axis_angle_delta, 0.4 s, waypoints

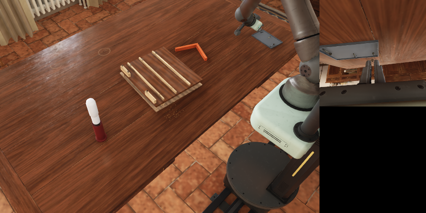R 471 -373 54, -13 -74 -66, 99 -17 0, 6. Base. Camera -113 934 963, 47 -43 -77, -68 -73 0

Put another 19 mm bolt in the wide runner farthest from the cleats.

position: -0.1 11.9 5.1; rotation: 0.99 -0.11 0.02 17.0; gripper: 0.0
base: 0.0 0.0 0.0
